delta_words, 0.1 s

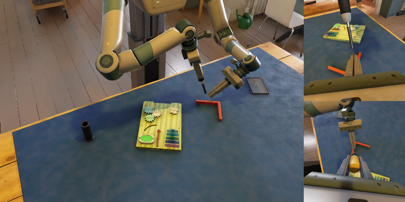R 226 732 954, 36 93 11, 6 10 -99, 34. L 314 902 985, -74 63 -24, -31 0 95, 2. Base. Camera 1736, 0 69 72, 100 0 0

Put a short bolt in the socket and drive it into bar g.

R right 2 up 1 away 3 tipaway 0 close 34 L left 4 up 2 near 1 tipaway 0 close 2 B500500500
